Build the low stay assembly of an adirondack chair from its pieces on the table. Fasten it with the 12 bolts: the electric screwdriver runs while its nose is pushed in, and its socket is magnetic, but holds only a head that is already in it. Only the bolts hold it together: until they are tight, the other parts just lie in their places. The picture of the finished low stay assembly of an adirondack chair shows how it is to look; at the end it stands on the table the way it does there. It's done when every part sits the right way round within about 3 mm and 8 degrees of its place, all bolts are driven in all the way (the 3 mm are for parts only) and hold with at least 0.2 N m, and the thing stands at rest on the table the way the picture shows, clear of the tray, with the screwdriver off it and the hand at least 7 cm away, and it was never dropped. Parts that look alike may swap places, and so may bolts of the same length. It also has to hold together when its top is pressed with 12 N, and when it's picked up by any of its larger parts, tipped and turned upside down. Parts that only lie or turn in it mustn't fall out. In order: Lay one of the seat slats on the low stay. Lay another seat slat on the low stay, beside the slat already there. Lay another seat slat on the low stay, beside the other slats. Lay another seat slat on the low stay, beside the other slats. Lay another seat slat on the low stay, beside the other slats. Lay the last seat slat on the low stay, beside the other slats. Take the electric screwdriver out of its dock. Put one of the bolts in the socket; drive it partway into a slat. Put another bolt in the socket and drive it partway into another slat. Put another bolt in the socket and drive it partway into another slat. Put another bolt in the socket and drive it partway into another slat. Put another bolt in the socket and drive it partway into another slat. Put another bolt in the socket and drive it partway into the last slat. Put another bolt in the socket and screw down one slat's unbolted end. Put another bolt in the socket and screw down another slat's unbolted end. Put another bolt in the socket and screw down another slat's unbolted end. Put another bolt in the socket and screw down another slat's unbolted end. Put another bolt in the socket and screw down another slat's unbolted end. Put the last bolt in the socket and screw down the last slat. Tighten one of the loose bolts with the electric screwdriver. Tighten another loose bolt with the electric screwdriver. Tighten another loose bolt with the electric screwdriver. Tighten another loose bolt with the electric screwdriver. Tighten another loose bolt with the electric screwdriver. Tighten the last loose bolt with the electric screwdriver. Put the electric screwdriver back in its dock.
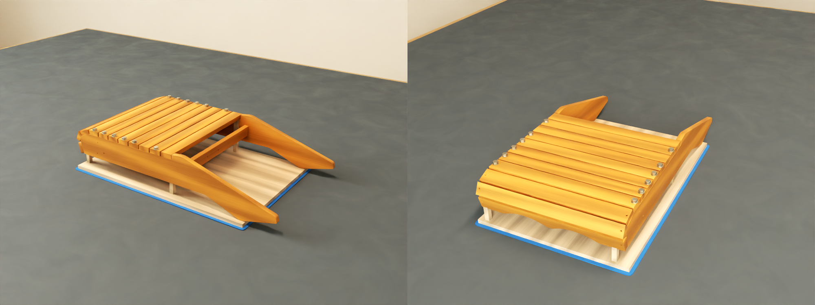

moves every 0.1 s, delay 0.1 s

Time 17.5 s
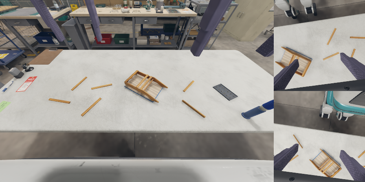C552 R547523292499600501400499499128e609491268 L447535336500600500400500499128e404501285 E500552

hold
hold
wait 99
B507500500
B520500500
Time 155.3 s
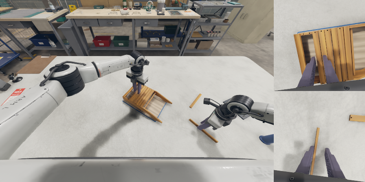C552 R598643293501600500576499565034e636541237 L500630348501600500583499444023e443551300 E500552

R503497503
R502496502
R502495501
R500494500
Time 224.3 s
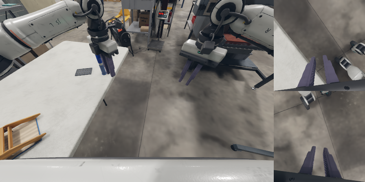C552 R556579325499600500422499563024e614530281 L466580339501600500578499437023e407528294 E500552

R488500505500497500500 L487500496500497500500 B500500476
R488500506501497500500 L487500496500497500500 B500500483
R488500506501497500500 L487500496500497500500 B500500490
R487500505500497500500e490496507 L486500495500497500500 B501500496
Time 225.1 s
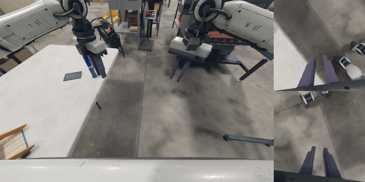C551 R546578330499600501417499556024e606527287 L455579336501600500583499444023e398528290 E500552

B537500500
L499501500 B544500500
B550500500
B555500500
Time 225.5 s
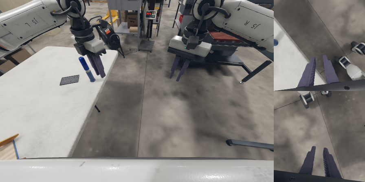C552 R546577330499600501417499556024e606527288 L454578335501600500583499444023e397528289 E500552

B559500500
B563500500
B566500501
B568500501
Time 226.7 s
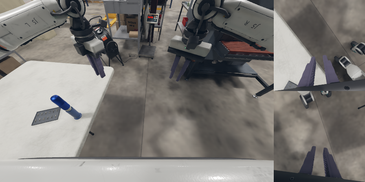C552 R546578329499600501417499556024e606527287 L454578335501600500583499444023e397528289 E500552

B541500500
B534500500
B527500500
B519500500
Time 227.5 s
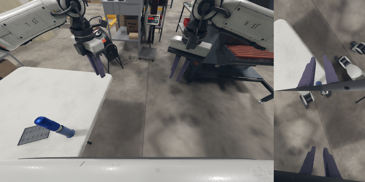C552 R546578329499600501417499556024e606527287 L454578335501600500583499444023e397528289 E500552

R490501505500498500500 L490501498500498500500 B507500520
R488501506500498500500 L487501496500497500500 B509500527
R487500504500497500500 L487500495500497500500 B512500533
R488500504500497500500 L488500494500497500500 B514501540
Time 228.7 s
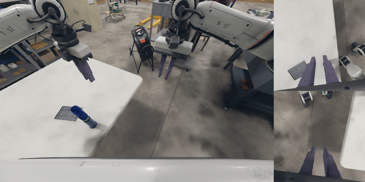C552 R532580334499600500412499547024e594528294 L441581329501600500589500454023e386531280 E500552

R494501502500498500500 L494501496499498500500 B527502579
R495499503 L496499499 B527502580
R496500500 L496501497 B527502581
R497499500501499500500 L497500498500499500500 B527502582
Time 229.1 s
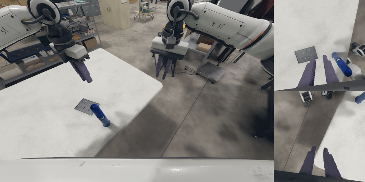C552 R530580335499600500410499544024e592528295 L439581328501600500590499456023e384531278 E500552

L499500499 B527502582
R499500500 B527502581
R500500500 B527502580
R502500500500501500500 L501500501500501500500 B526502578
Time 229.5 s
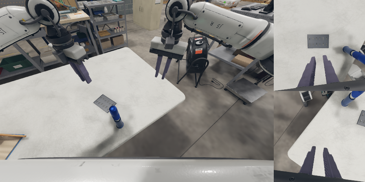C552 R529580335499600501410499543024e591528295 L438581327501600500590499457023e383531278 E500552

R503500499 L503500502 B525501574
R505500498500501500500 L505500502500501500500 B524501571
R506500498500501500500 L506499502 B523501567
R506500498500502500500 L505500503500502500500 B521502563
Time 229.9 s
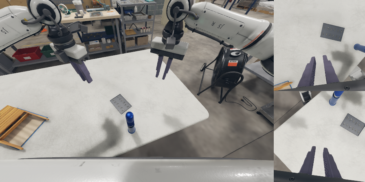C552 R530580334499600500410499544024e592528295 L439581328501600500590499456023e384531279 E500552

R506500498 L506500504 B519501558
R507499497501502500500 L507500504500502500500 B518501553
R510499497501502500500 L509499504500502501500 B516501548
R511500498500502500500 L510500504500503501500 B514501541
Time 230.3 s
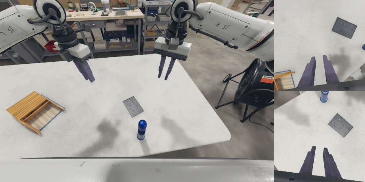C552 R533580334499600501412499547024e595528294 L442581330501600500588499453023e387531281 E500552

R511500497500503500500 L510500505500503500500 B512500535
R512500496500503500500 L512500505500503500500 B509500528
R512500495500503500500 L513500505500503500500 B507500521
R512500495500503500500 L513499505501503500500 B505500514
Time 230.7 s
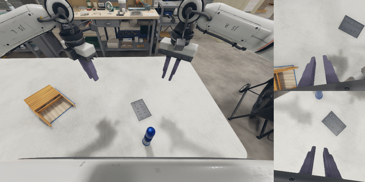C552 R538580332500600501414499550024e599529291 L447581332501600499586499449023e391530284 E500552

R513500495500503500500 L513499506501503500500 B502500507
R513500495500503500500 L513500505500503500500
R511499496500503500500 L511500503
R507500497 L507500502500501500500
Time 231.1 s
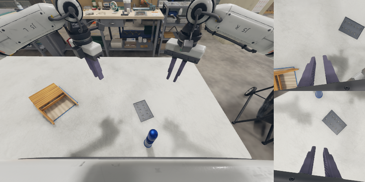C552 R544580330500600501416499555024e605529288 L453580335501600500584499445023e396530288 E500552

L503500502500501500500
L501500501
R500500500
hold
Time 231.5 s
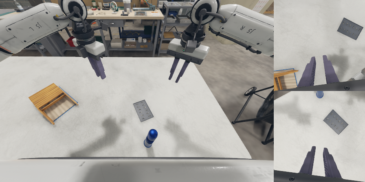C552 R546580330500600501417499556024e606529287 L454580335500600500583500444023e397530289 E500552

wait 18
L500500500500500500540
L506500494500498500540
L515500485500496500540
L524500476500494500540
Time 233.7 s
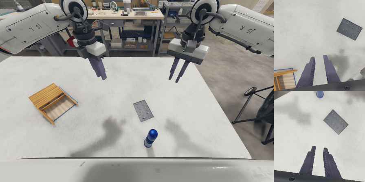C552 R546580330500600501417499556024e606529287 L456581333500600500584500446037e397530289 E500552

L531501468500492500524
L535501464500491500500e511491506
L536501464500491500500e513486507
L536501464499491500500
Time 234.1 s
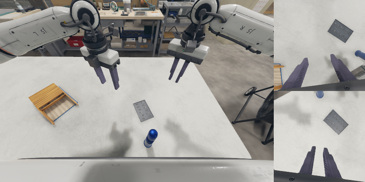C552 R546580330500600501417499556024e605529287 L470581319500600501590500457072e400529291 E500552

L536501463499491499500
L535501463499491499500
L534500463500491500500
L535501463500490500500
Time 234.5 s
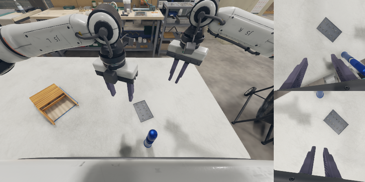C552 R546581330500600501417499556024e606530287 L486582303500600500595500470072e410527295 E500552

L535501464499490499500
L535500465499491499500e536491507
L535500465500491500500
L536501464500491500500
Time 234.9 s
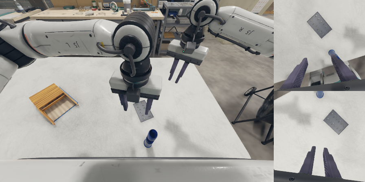C552 R546581330500600501417499556024e606529287 L502582287500600500599500484072e425523300 E500552

L536501464499491499500
L531502469499492499500
L524504475500493499500
L515508483500496499500
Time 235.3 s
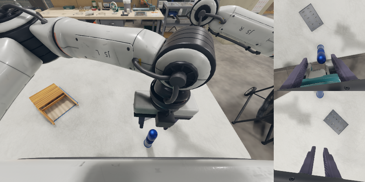C552 R546581330500600501417499556024e605530287 L516583273500600500600500497072e444520301 E500552

L506511492
L501510498
L500506500499500500500
L500503500
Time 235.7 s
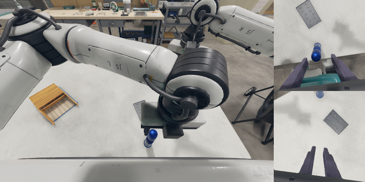C552 R546581330500600501417499556024e606529287 L519587269501600500600499499072e450521300 E500552

hold
hold
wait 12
L498503500
L496506501500500500486
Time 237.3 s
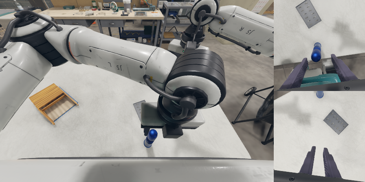C552 R546581330500600501417499556024e606530287 L519587269500600500600500499072e450522300 E500552

L494513501
L494521501
L496527501
L498531500
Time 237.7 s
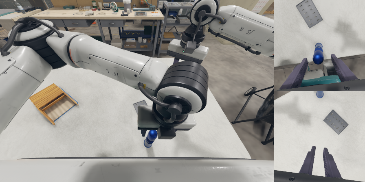C552 R546581330500600501417499556024e606530287 L517595270500600500600500499058e447526301 E500552

L500533500
L500533500
L500529500
L500524500
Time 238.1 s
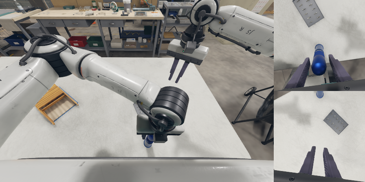C552 R546581330500600501417499556024e606530287 L516609270500600499600500499058e448534301 E500552

L500518500
L500512500
L500507500
L499504500
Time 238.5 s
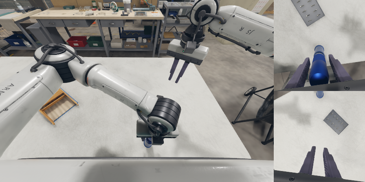C552 R546581330500600501417499556024e606530287 L517616270500600499600500499058e448537301 E500552

hold
L500500500
L500500501500500500460
L500500500500500500460
L500500500500499500460
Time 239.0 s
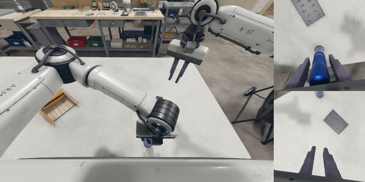C552 R546581330500600501417499556024e606530287 L516617270500600500600500499058e448537301 E500552

hold
L500500500500500500461
hold
hold
hold
hold
hold
hold
hold
hold
hold
hold
hold
hold
hold
L500500500
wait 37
L500498500
L500494500
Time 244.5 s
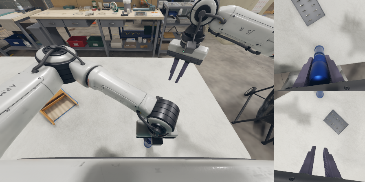C552 R546581330500600501417499556024e606530287 L516617270500600500600500500037e448537301 E500552

L500479500
L501461501
L501450500
L500447500
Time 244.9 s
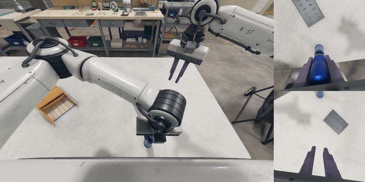C552 R546581330500600501417499556024e606530287 L517605270501600500600499500037e448533301 E500552

L492453502
L479463506
L465474510
L455484514500500500500
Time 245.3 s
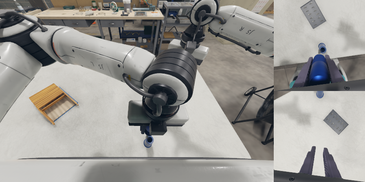C552 R546581330500600501417499556024e605530287 L510587272501600500600499500037e442522301 E500552

L452489515
L451490515
L451490515
L450491515
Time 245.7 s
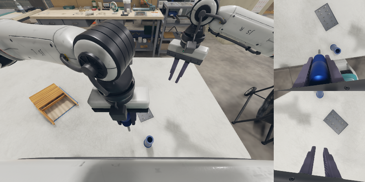C552 R546581330500600501417499556024e606530287 L489582278502600500600498500037e418522298 E500552

L450491515
L451490514
L456490513
L463492511
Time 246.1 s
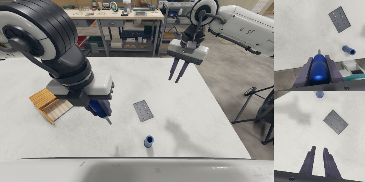C552 R546581330500600501417499556024e606530287 L467577284502600500600498500037e394524286 E500552

L473495509
L481496506
L488497504
L493497503
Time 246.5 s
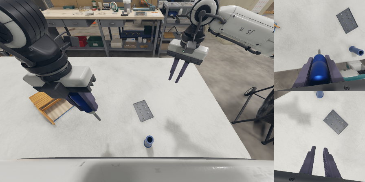C552 R546581330500600501417499556024e606530287 L456576288501600500600499500037e383525276 E500552

hold
L499499500
hold
L500499500
hold
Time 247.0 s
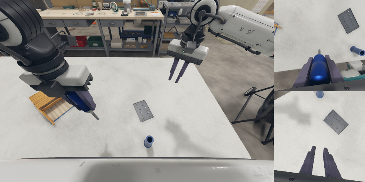C552 R546581330500600501417499556024e606530287 L455575288501600500600499500037e381526275 E500552

hold
B497500500
B490500500
B479500500
B468500500
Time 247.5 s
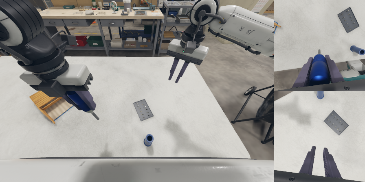C552 R546581329500600501417499556024e606529288 L455575288501600500600499500037e382525275 E500552

B458500500
B449500500
B443500500
B439500500
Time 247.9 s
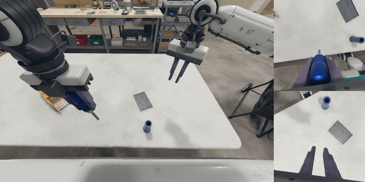C552 R546581329500600501417499556024e606529290 L455575288501600500600499500037e382525278 E500552

B437500500
B436500500
B437500501
B440500501
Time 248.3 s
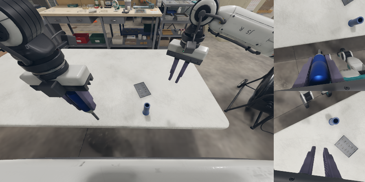C552 R546581330500600501417499556024e606530291 L455575288501600500600499500037e382526279 E500552

B446500500
B453500500
B461500500
B471500500
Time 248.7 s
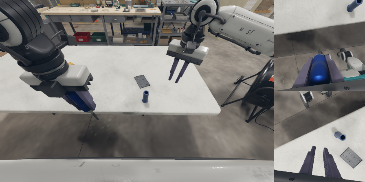C552 R546581330500600501417499556024e606530290 L455575288501600500600499500037e381526277 E500552

B482500500
B492500500
R499501502 B499500504
R496501503500499500500 L497499499500499500500 B501500513
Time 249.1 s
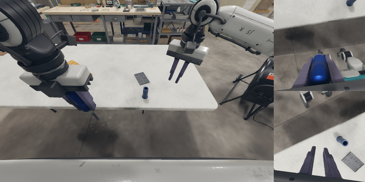C552 R546581330500600501417499556024e606530287 L455575288501600500600499500037e382526275 E500552

R490500504500497500500 L493499496500497500500 B500500523
R484499504500496500500 L490499493500496500500 B499500532
R483499505500496500500 L489499492500496500500 B499500540
R484500506500497500500 L490499493500497500500 B500500549
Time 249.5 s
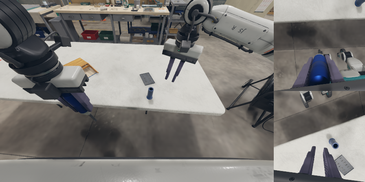C552 R541581331499600501414499552024e603529288 L451575286501600500600499504037e380526274 E500552

R484500505500497500500 L490499494500497500500 B500500556
R485500504500496500500 L491499494500496500500 B500500562
R486500503501496500500 L492498493500497500500 B500500568
R488500503501497500500 L493498494500497500500 B500500573
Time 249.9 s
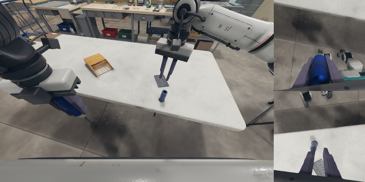C552 R534581333500600500412499547024e598529291 L447575283501600500600499510037e377526270 E500552

R490499503 L494499495 B500500576
R493499502500499500500 L495499496499498500500 B500500578
R495500501 L497499497 B500500578
R497500501501499500500 B500500578
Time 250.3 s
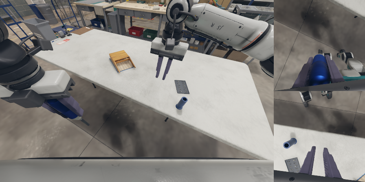C552 R530581334500600500410500545024e595529292 L445575281501600500599499513037e375527267 E500552

R499500500 B500500577
R501500499 B500500574
R504500499500501500500 L502499501 B500500570
R506500498 L504499503500501501500 B500500565
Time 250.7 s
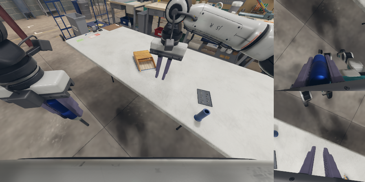C552 R530581335500600501410499544024e594529293 L445575281501600500599499513037e374527267 E500552

R508500498500502501500 L505499504500502501500 B500500559
R511500497500503501500 L506498505500503500500 B500500552
R513500496500503500500 L508498505500503499500 B500500544
R514500496500503500500 L509499506501503500500 B500500536
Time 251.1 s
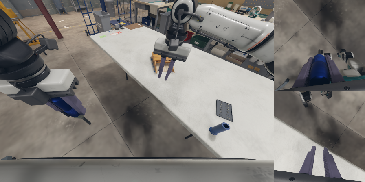C552 R534581333499600501412499547024e596529292 L447575283501600500600499510037e376526268 E500552

R515500496500503500500 L509499506501504500500 B500500527
R517500495500504500500 L510498507500504500500 B500500517
R517500494500504500500 L511498507500504500500 B500500507
R517500494500504500500 L511499507500504500500 B505500501
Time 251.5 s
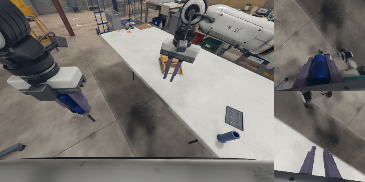C552 R541581331500600501415499552024e601530291 L451575286501600500600499504037e378526271 E500552

R514500495500503500500 L509499505500503500500 B514500500
R508501498500502500500 L505499504 B526500500
R503502501 L502500504 B538500500
R501501501 B548500500
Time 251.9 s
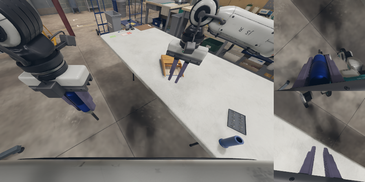C551 R545581330500600502417499555024e605530286 L454575288501600500600499500037e381526273 E500552

R501501501499500500500 B555500501
B560500501
B563500500
R500500500 L500499500500501500500 B563500500
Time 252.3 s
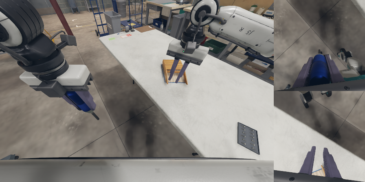C552 R546581330500600501417499555024e606530284 L455575288501600500600499500037e382526272 E500552

B561500500
B557500500
B550500500
B542500501
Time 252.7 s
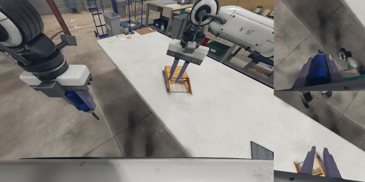C552 R546581329500600501417499555024e606530284 L455575288501600500600499500037e382526272 E500552

B532500501
B521500500
B509500499
R501499498 L501498499 B503500496
